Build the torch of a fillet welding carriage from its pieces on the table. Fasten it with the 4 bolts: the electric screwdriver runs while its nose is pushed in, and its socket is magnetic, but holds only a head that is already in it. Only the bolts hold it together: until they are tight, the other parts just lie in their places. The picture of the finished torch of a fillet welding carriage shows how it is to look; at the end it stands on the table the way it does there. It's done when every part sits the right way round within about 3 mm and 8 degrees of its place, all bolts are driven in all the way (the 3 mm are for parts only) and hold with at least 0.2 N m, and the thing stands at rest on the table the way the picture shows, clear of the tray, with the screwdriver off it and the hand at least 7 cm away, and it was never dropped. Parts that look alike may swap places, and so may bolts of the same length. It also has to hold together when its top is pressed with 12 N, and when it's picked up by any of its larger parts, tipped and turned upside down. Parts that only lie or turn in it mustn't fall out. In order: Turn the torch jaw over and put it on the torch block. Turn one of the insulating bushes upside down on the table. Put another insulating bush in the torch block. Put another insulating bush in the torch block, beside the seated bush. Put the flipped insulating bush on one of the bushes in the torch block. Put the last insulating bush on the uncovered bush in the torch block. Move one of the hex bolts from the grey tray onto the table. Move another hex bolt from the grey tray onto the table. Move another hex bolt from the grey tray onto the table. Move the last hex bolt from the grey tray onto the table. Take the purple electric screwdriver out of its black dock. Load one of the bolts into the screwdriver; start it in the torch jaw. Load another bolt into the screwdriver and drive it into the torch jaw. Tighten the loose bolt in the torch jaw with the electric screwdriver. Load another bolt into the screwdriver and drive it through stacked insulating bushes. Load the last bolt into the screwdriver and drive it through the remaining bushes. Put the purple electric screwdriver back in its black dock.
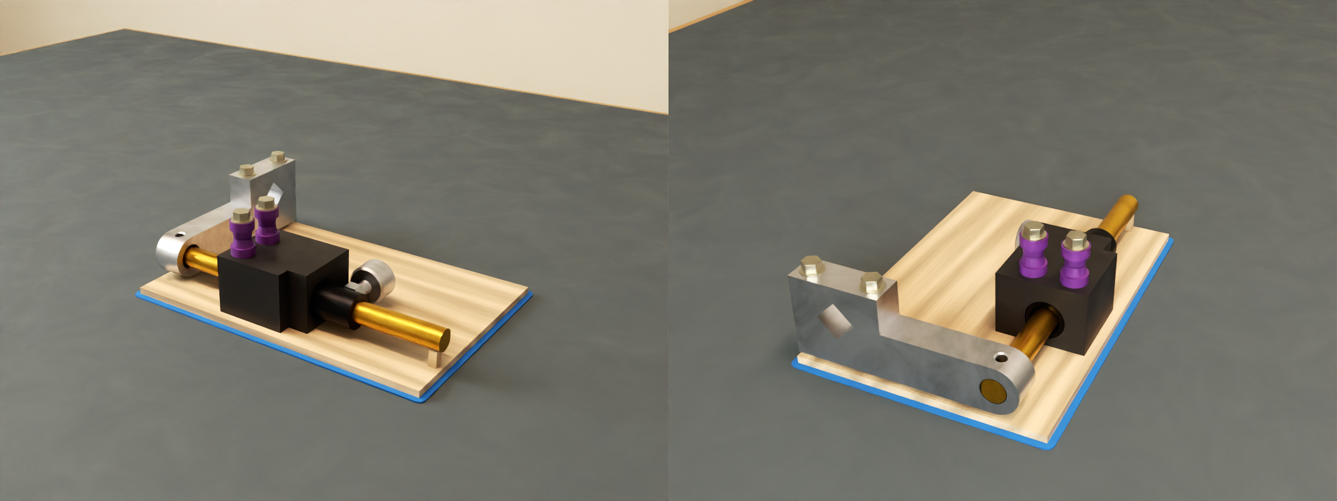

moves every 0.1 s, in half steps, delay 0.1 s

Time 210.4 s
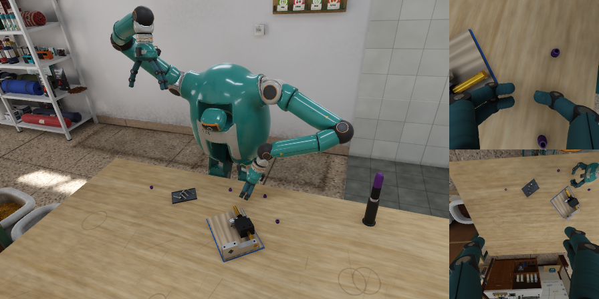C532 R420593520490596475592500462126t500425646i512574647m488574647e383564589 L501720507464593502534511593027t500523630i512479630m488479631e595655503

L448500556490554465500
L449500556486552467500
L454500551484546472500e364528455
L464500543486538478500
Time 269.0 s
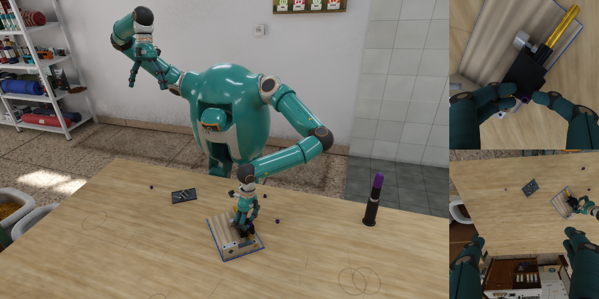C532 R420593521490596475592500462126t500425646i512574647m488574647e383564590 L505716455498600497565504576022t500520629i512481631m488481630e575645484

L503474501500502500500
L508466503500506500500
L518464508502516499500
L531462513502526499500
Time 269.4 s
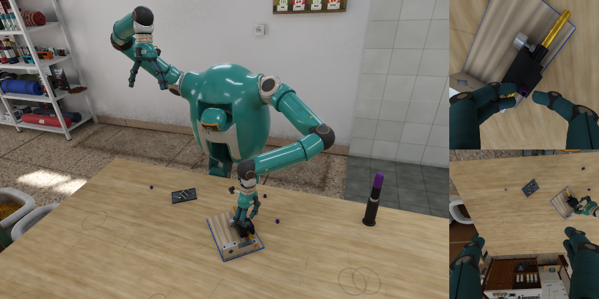C532 R420593521490596475592500462126t500425646i512574647m488574647e383564590 L506710456497600497567504574022t500520629i512481631m488481630e577641485

L545458520501536497500
L555452529501546497500
L561446531503550497500
L563444532503552497500
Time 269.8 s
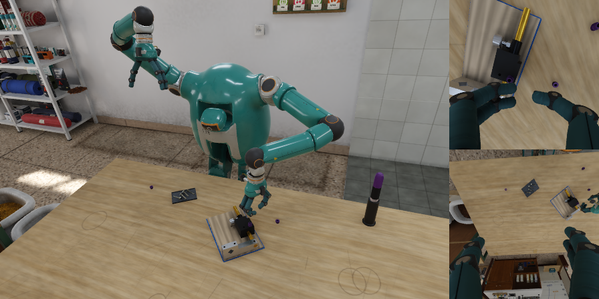C532 R420593520490596475593500462126t500425646i512574647m488574647e383564590 L517699461498600498586503550022t500520629i512481631m488481630e589631489

L560450529503548497500
L551458524501540497500
L536470518502530499500
L522484511502518499500
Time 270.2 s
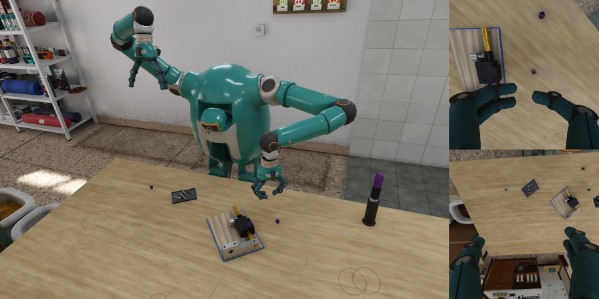C532 R420593521490596475592500462126t500425646i512574647m488574647e383564590 L528690466500600499598501522022t500520629i512481631m488481630e597623495

L510494504502508499500
hold
hold
hold
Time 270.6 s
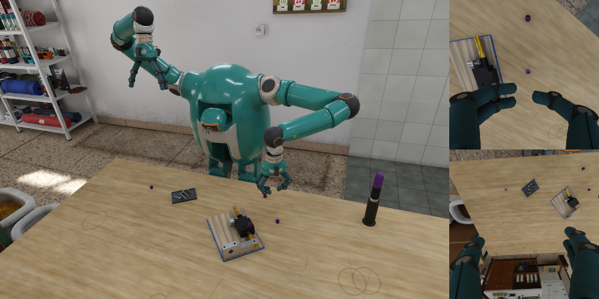C532 R420593520490596476592500462126t500425646i512574647m488574647e383564590 L531688468500600500599500513022t500520629i512481631m488481630e599620498

hold
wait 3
B499503500
B498508500
B496514500
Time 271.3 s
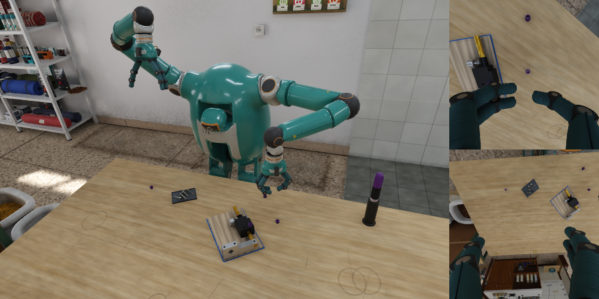C532 R420593520490596475592500462126t500425646i512574647m488574647e383564590 L531688468500600500599500513022t500520629i512481631m488481630e599620498

B494520500
B493524500
B493528500
B492531500
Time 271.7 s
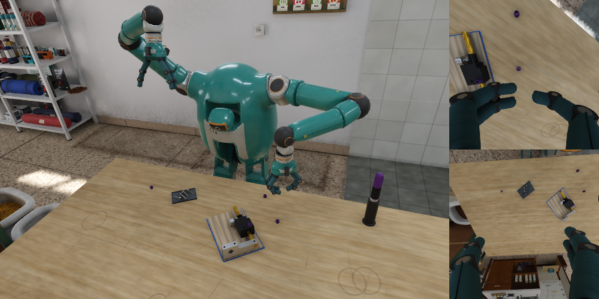C532 R430593519490596475593500462126t500425646i512574647m488574647e391564589 L541688467500600500599500513022t500520629i512481631m488481630e607620497

B491533500
B490535501
B490536501
B490535500
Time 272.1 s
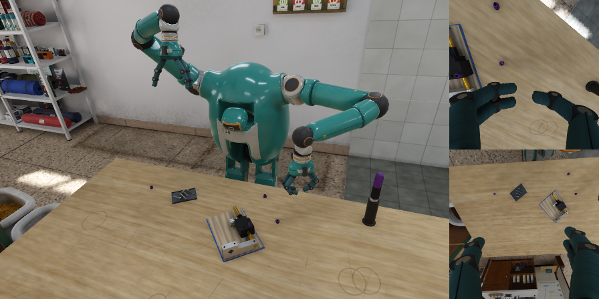C532 R446593517490596475593500462126t500425646i512574647m488574647e406564587 L557688465500600500599500514022t500520629i512481631m488481630e622620495

L500500500 B490533500
B491531500
B492529500
B493526500
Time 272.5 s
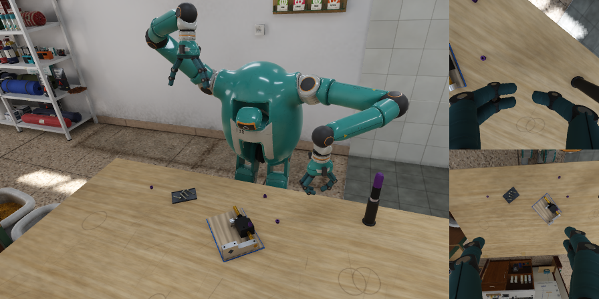C532 R462593516490596475593500462126t500425646i512574647m488574647e425564584 L573688463500600500599500514022t500520629i512481631m488481630e641620493

B494521500
B496516500
B497511500
B499505500
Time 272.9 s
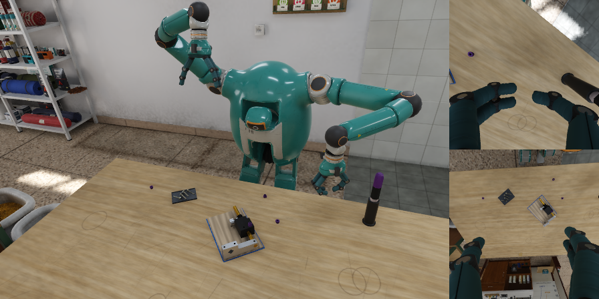C532 R470593514490596475593500462126t500425646i512574647m488574647e432564584 L581688462500600500599500514022t500520629i512481631m488481630e648620492

hold
hold
hold
hold
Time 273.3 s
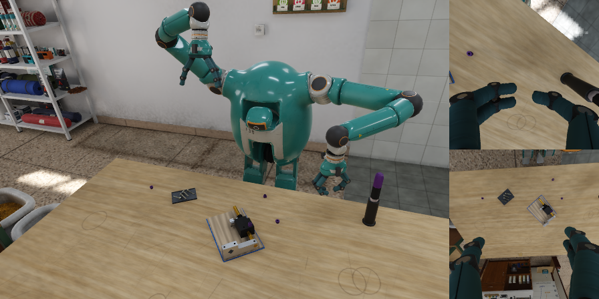C532 R470593514490596475593500462126t500425646i512574647m488574647e433564583 L581688462500600500599500514022t500520629i512481631m488481630e649620492

hold
hold
hold
hold
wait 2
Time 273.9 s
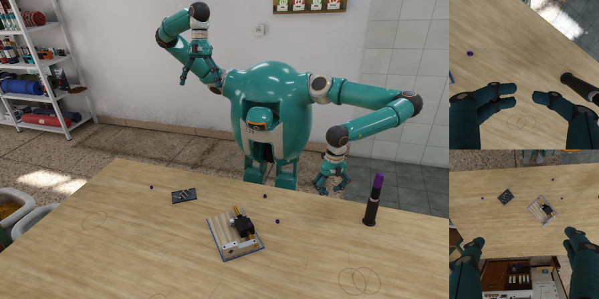C532 R470593514490596475593500462126t500425646i512574647m488574647e433564583 L581688462500600500599500514022t500520629i512481631m488481630e649620492

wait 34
L498500501t500502500i500497500m500498500
L495504504
L487508512500502500500t500502500m500498500
L473516524500504500500
L461524536500506500500
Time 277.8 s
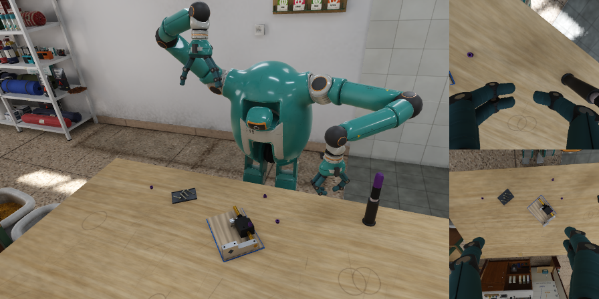C532 R470593514490596475593500462126t500425646i512574647m488574647e433564583 L579689464500600500599500513026t500522629i512479631m488479630e648622490

L449530545501508502500
L443532550501508502500
L440534553499508503500
L437536556499508503500
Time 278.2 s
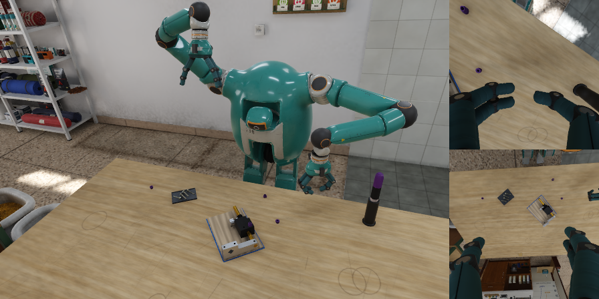C532 R470593514490596475593500462126t500425646i512574647m488574647e433564583 L569695472499600500600501508026t500522629i512479631m488479630e643629486

L436536555500508500500
L436538555500510500500
L435538553501510502500
L434538551501510502500
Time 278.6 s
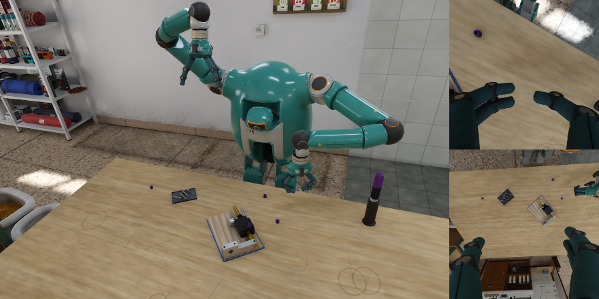C532 R470593514490596475593500462126t500425646i512574647m488574647e433564583 L555703484499600500600501501026t500522629i512479631m488479630e631641480

L435538553499508503500
L438538554499508503500
L439538556501508502500
L440536555501508502500
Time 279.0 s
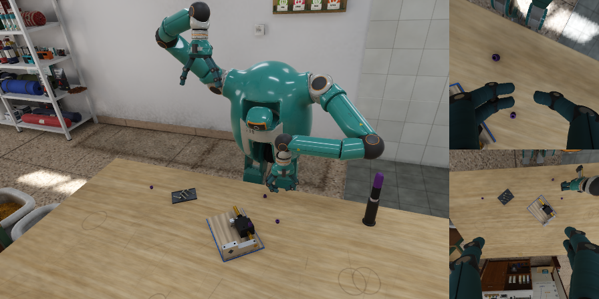C532 R470593514490596475593500462126t500425646i512574647m488574647e433564583 L539713498497600500600503493026t500522629i512479631m488479630e611656477

L447532550501508502500
L456528540501508502500
L469526526
L482524514
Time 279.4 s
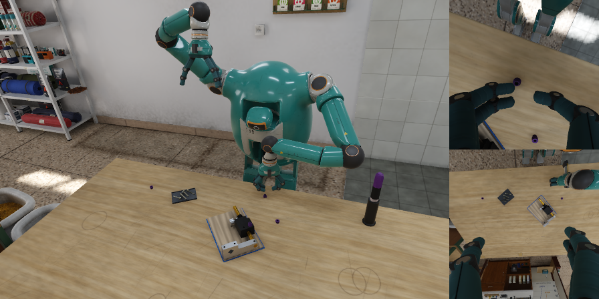C532 R470593514490596475593500462126t500425646i512574647m488574647e433564583 L529719507496600501599504488026t500522629i512479631m488479630e601662479

L492520506
L496514502
hold
L502502499
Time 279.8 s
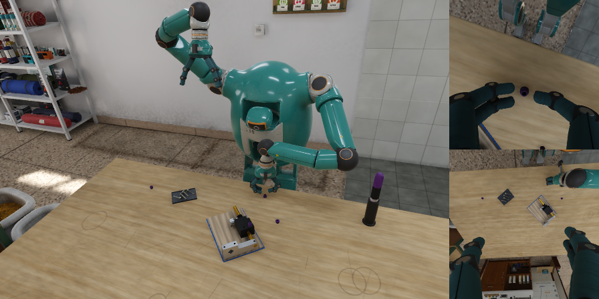C532 R470593514490596475593500462126t500425646i512574647m488574647e433564583 L526723509496600501599504487026t500522629i512479631m488479630e598665480

hold
hold
hold
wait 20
L498502501500502500500
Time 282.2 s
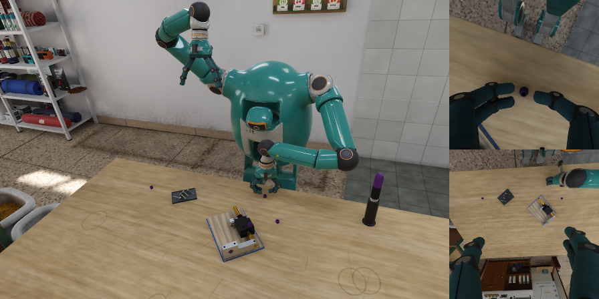C532 R470593514490596475593500462126t500425646i512574647m488574647e433564583 L527723509496600501599504487026t500522629i512479631m488479630e598665480

L497504499
L497508499
L498512501
L500514500
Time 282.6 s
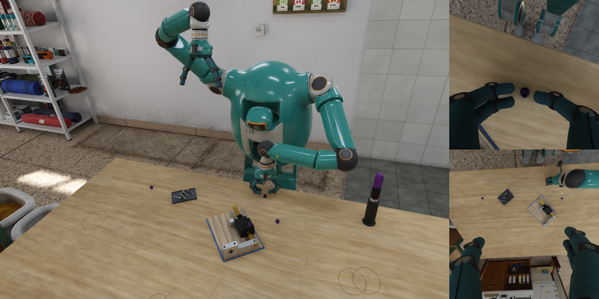C532 R470593514490596475593500462126t500425646i512574647m488574647e433564583 L526725509496600501599504487026t500522629i512479631m488479630e598666481

L500514500
L500510500
L500506500
hold
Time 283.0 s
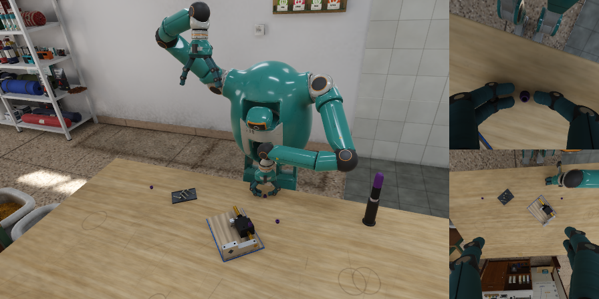C532 R470593514490596475593500462126t500425646i512574647m488574647e433564583 L526727508496600501599504487026t500522629i512479631m488479630e598666481

hold
L500500500
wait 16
Lt500494500i500505500m500505500
hold
Li500505500m500505500
Lt500497500i500505500m500505500
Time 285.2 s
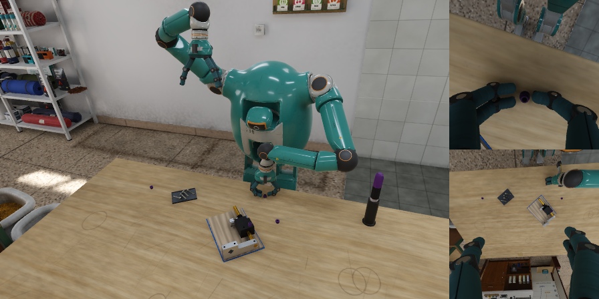C532 R470593514490596475593500462126t500425646i512574647m488574647e433564583 L526727508496600501599504487019t500518629i512482631m488482631e598667481

Li500505500m500505500
Lt500498500i500505500m500505500
Lt500497500i500505500m500505500
Lt500496500i500505500m500505500
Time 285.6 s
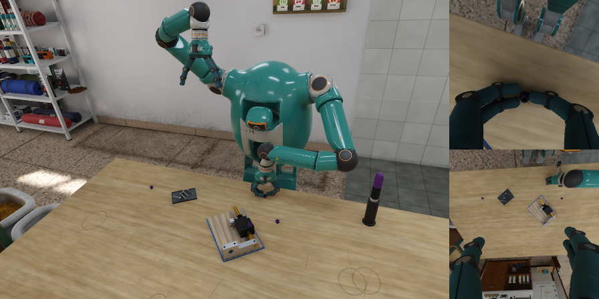C532 R470593514490596475593500462126t500425646i512574647m488574647e433564583 L526727508496600501599504487011t500515629i512487631m488487631e598667481

Lt500501500i500505500m500500499
Li500505500m500500499
Lt500498499i500501500m500502499
Lt500497498i500500499m500503499
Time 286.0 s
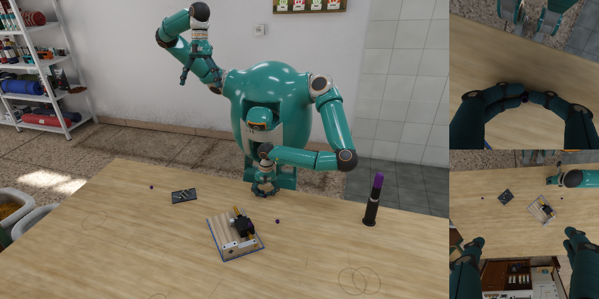C532 R470593514490596475593500462126t500425646i512574647m488574647e433564583 L526727508496600501599504487008t500516630i512493631m488488631e598667481

Lt500496499
Li500500499m500504499
hold
hold
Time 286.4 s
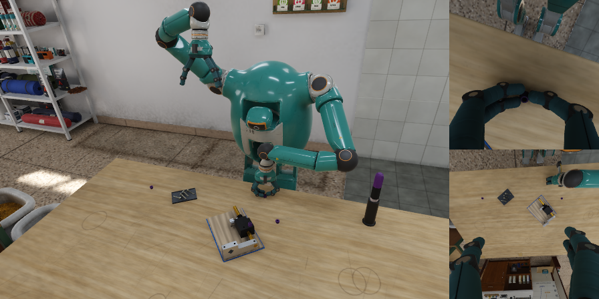C532 R470593514490596475593500462126t500425646i512574647m488574647e433564583 L526727508496600501599504487007t500514630i512493630m488488631e598667481

Lm500504498
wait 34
Lm500505497
hold
hold
hold
Lt500498499
hold
hold
hold
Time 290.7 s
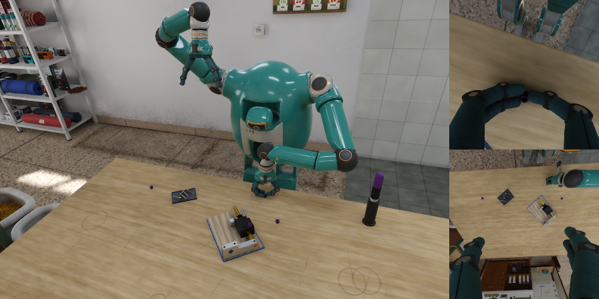C532 R470593514490596475593500462126t500425646i512574647m488574647e433564583 L526727508496600501599504487007t500515630i512493630m488488631e598667481

hold
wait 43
L500500500
L500492500
L499482498
